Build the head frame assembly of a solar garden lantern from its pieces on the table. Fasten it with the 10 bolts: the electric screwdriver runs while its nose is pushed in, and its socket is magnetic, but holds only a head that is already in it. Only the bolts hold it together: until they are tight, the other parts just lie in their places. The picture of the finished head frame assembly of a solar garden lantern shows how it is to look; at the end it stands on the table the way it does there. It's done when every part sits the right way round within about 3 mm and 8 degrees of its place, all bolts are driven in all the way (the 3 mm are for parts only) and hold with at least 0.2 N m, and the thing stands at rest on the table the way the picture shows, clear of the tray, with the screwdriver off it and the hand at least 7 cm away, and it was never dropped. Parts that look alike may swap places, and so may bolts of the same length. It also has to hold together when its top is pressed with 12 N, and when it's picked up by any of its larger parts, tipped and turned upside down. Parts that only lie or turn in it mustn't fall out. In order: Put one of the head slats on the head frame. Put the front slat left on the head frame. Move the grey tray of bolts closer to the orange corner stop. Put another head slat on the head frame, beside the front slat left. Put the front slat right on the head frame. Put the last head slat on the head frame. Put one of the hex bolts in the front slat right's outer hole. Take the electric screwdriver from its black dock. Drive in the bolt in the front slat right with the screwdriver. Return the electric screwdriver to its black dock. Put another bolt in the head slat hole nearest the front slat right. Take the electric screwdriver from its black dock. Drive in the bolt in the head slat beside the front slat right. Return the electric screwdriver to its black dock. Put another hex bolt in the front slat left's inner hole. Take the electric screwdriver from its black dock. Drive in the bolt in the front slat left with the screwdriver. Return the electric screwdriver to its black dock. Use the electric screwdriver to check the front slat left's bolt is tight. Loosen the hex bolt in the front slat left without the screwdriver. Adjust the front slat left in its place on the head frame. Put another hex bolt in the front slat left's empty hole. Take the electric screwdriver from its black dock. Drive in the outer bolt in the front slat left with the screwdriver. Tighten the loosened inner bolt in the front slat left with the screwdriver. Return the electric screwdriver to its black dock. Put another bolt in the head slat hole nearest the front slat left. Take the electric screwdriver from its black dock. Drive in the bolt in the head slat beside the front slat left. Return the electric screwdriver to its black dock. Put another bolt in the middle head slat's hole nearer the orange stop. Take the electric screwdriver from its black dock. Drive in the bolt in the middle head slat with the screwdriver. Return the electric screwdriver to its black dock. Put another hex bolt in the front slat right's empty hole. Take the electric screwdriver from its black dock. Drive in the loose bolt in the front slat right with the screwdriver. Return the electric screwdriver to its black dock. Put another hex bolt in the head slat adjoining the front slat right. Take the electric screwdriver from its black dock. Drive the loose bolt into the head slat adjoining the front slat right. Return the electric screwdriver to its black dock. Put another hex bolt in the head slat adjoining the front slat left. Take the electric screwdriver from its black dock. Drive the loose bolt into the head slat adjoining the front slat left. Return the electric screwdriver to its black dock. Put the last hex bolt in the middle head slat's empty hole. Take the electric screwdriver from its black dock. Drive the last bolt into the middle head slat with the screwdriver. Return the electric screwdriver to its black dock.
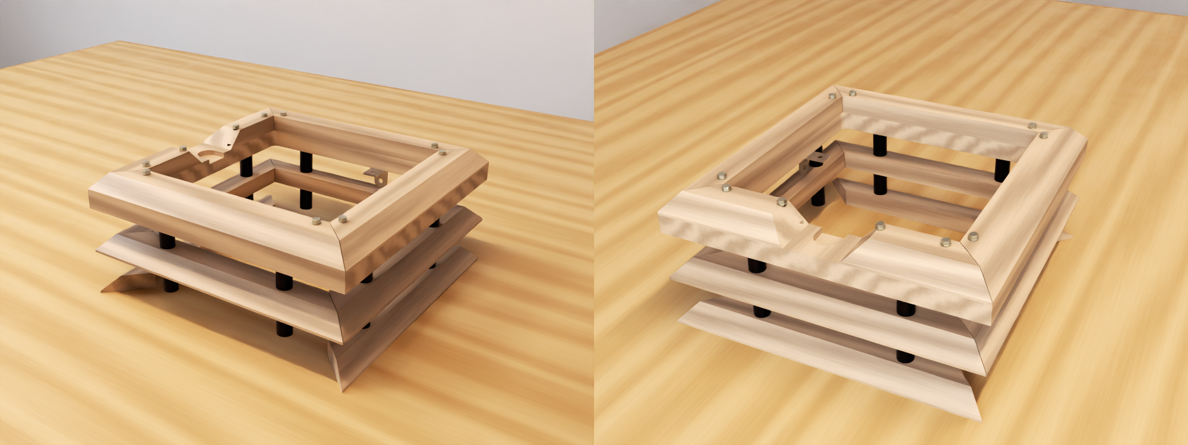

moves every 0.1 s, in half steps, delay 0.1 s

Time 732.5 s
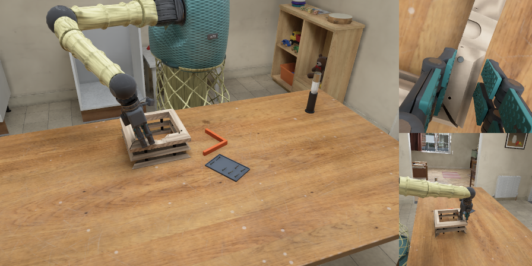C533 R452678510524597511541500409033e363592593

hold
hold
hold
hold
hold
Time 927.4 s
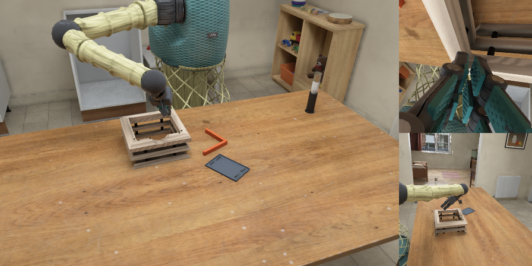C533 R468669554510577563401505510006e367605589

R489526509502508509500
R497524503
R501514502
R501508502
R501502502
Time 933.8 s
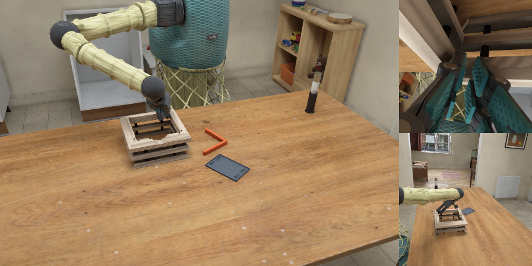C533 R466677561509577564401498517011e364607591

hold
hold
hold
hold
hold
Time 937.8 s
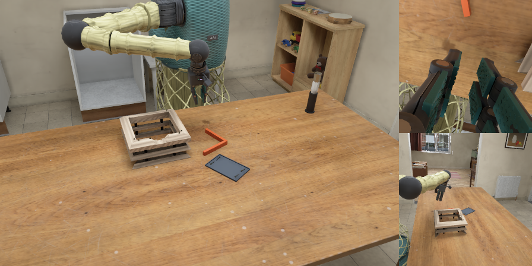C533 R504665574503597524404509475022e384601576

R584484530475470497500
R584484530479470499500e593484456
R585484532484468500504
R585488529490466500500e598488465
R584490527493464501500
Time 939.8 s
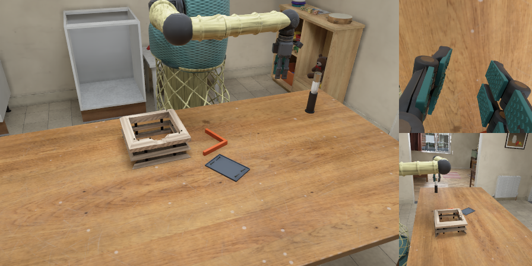C533 R595649606499600500500500400043e485589560

R588486532499470498500e585496529
R588486529500470497500
R586488530500472497505e580500535
R585488532499472498500
R578486530499474498500e574500538
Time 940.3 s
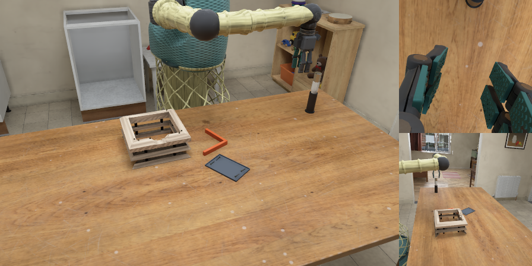C533 R619644614499600500527501404053e508588568

R570484526499476498500
R559490525499480498500e554500531
R549494519499484498500
R540504514500486497503
R532518510500488497500
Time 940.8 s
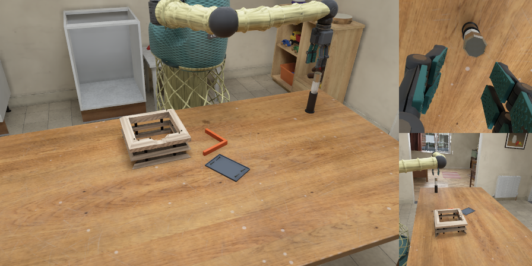C533 R637641621499600500547500412053e525587578

R522534508500492500500e520524512
R513550503
R503564500e503536497
R499568498
R497568500499500498503e496538495
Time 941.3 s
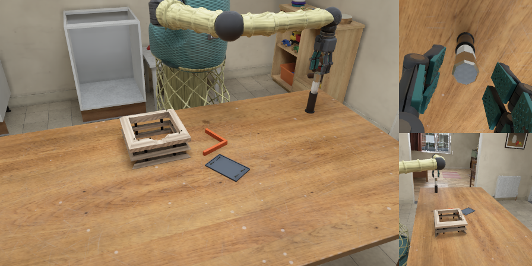C533 R642652623499600500552500415056e530593580

R498564501
R497556500500500500490
R499542498e499526498
R499534498500500500490
R502522499
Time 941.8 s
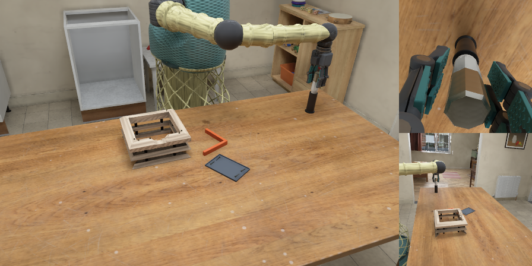C533 R642668623500600500552500415050e530601580

R503510500
hold
hold
hold
hold
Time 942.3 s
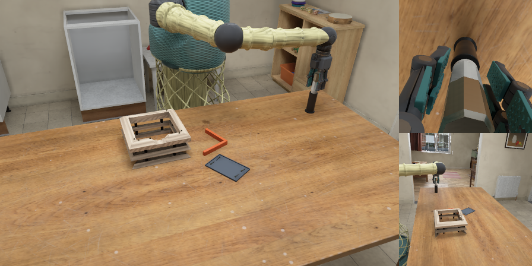C533 R642671623500600500552500415046e530603580

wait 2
R500500500500502500460
R500500500500502500460
R500500500500500500460
R500500500500498500490
R500500500500500500490
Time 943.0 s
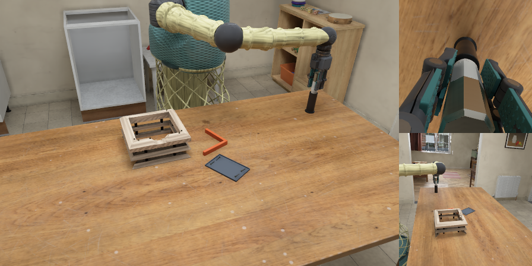C533 R642671623500600500552500415031e530603580

R500500500500500500490
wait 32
R500496500
R500488500
R500470500
R498450501e496478498
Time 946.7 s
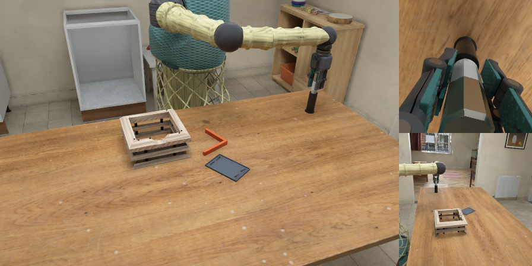C533 R642670622499600500552500415031e530602580

R498430501
R501416502e498458501
R503408503
R501412502e498456504
R493422498500502500500
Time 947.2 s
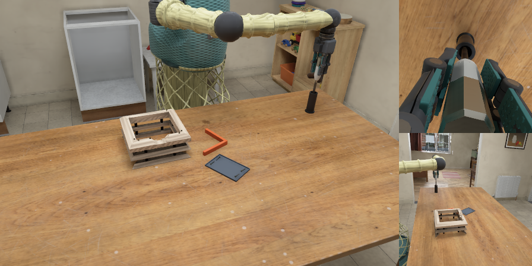C533 R642649623500600500552500415031e530592580

R481430492500506500500e482466494
R464446488500510500500
R446468484500516500500
R428484478500522500500e436488462
R413494475501524502500
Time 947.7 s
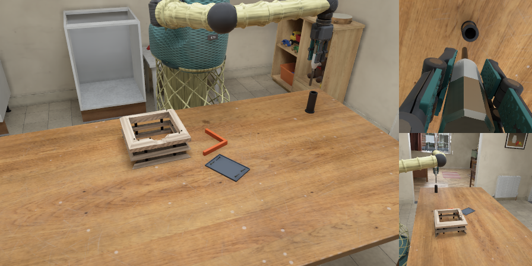C533 R633636620501600499543499410031e523583577

R408498472501526502500e416500457
R406498470501528502500
R406500470501530502500e413500462
R408498469500530503500
R406500470500528503500e411498469
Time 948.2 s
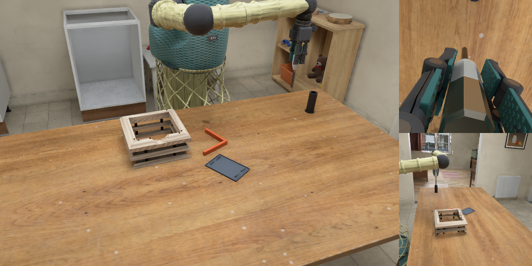C533 R609635612501600500519500402031e500582566

R408496472500528500500
R408496472500530500500e406498476
R406496470501530502500
R405498471501530502500e402500484
R405496471500528503500
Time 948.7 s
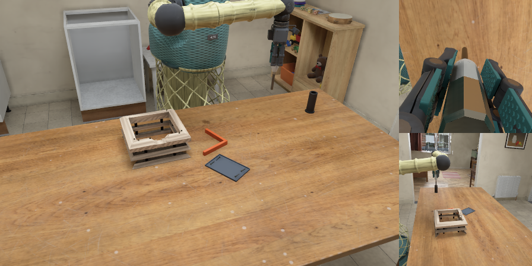C533 R584635605501600499492499400031e475581559

R403498473500528503500e401502492
R405500474501530502500
R405502471500530500500e396508499
R408500469500530500500
R408500469501530502500e395506510
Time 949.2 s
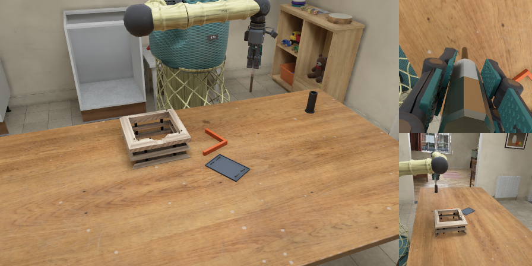C533 R558635597501600499466499406031e447582557

R405500469501528502500
R404498467498528501500e393510520
R405494469498530501500
R406498470501530502500e396510527
R406498470501528502500
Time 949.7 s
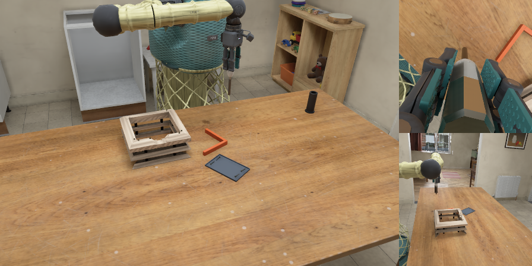C533 R533635589501600499442499419031e418583562

R406498470501528502500e397514537
R406498470500530500500
R406496473498530501500e401518549
R405496474498528501500
R406496473501528502500
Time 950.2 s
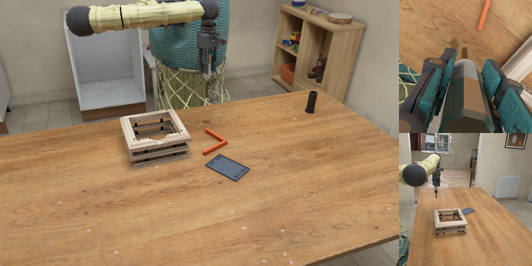C533 R507635581501600499422500437031e390587573

R409494471501530502500
R411496469498530501500
R412496471498528501500
R415496474500526500500
R420496475500524500500
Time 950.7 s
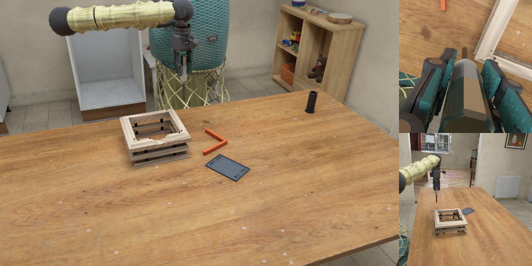C533 R483634573501600499409500460031e367592590

R431498479500520503500
R443502484500516503500
R460512489500512500500
R475522492500508500500
R489524496
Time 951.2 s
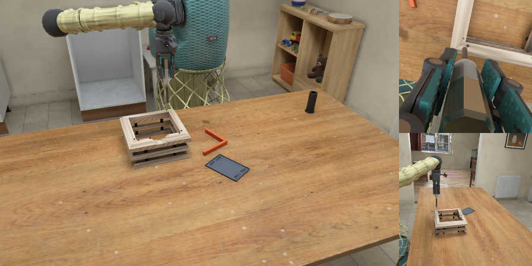C533 R467636569501600499403501474031e354597603

R500516500
R504506502
hold
R501498502
hold
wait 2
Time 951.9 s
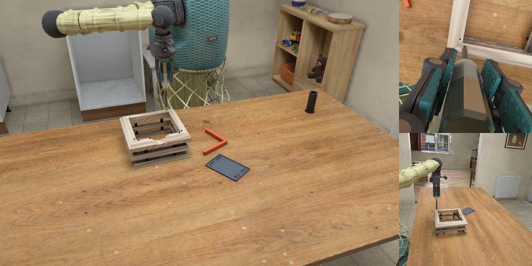C533 R466640568500600499403500475031e352598604

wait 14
R502502499
R502506496
R502506496
R502506499
R503504500
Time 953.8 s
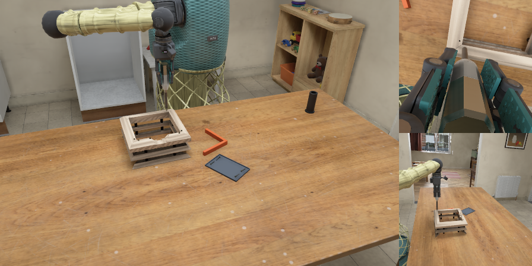C533 R467641567500600499403500475031e353599604

R501504502
R501502502
R501502502
R501502502
R501504502
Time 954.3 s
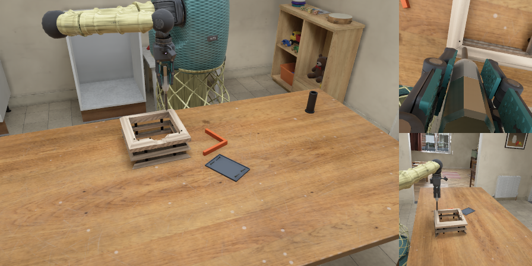C533 R467643567500600499403500475031e353599604

R501506502
R501508502
R500508500
R500508500
R500508500
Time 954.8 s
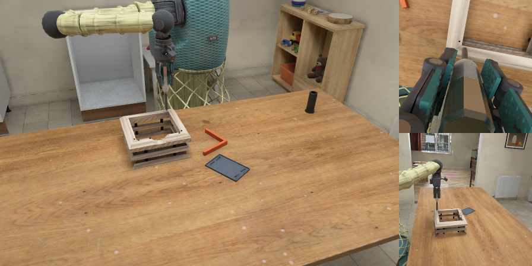C533 R467643568500600499403500475031e353599604

R500508500
hold
R501506502
hold
R501506502
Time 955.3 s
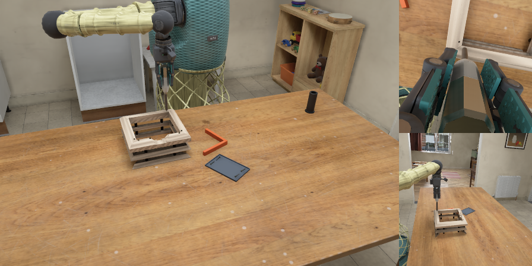C533 R467644567500600499403500475031e352599604

R501506502
hold
hold
hold
hold
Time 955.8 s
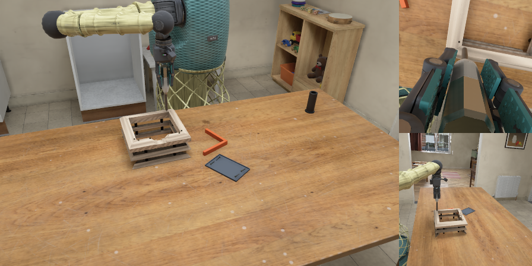C533 R467644568500600499403500475031e352599604

R501506502
hold
hold
hold
hold
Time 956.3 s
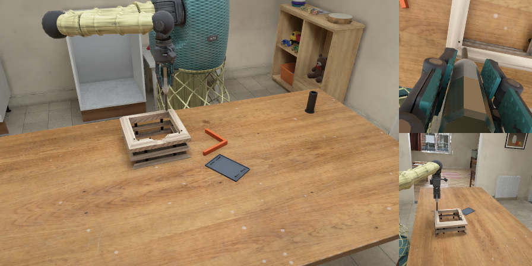C533 R467644568500600499403500475031e352599604

hold
hold
hold
R502506499
hold
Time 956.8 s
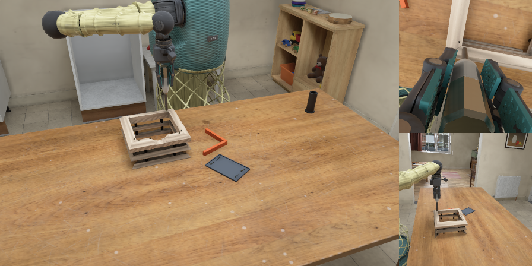C533 R467644567500600499403500475031e353599604

R501506502
hold
R501506502
hold
R501508502
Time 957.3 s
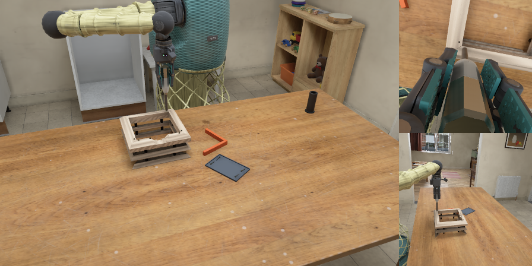C533 R467645567500600499403500475031e353599604

hold
hold
hold
R500506500
hold
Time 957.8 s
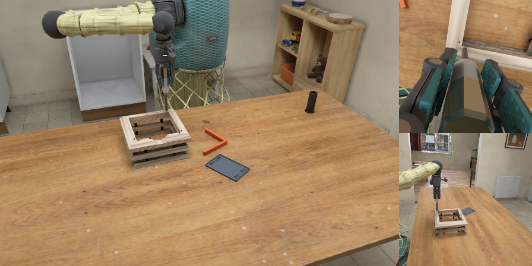C533 R467645568500600499403500475031e353599604

hold
hold
hold
hold
hold
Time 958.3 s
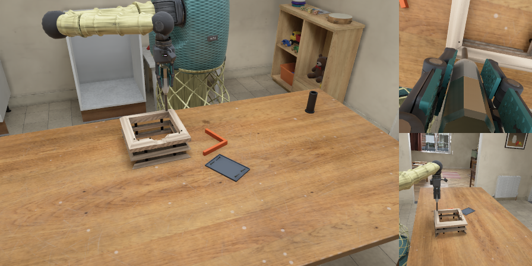C533 R467645567500600499403500475031e352599604

hold
hold
hold
hold
hold
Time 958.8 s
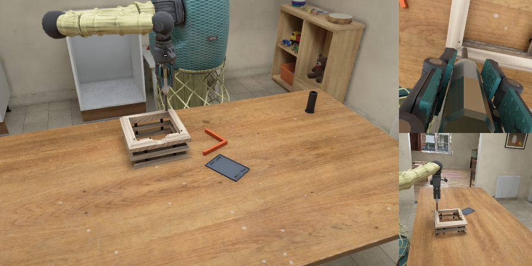C533 R467645567500600499403500475031e352599604

hold
hold
hold
hold
hold
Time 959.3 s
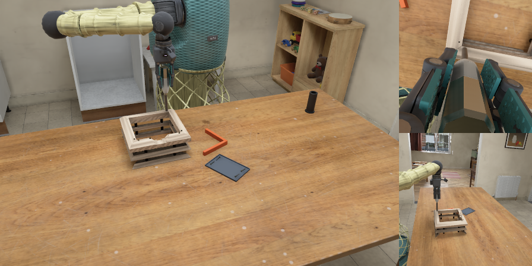C533 R467645567500600499403500475031e352599604

hold
hold
R501506502
hold
R501508502
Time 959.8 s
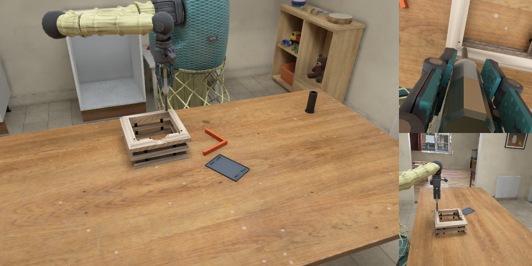C533 R467645567500600499403500475031e352599604

hold
hold
hold
hold
hold
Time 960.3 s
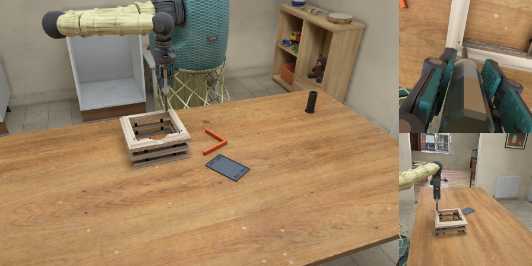C533 R467646567500600499403500475031e352599604

hold
hold
hold
R501506502
hold
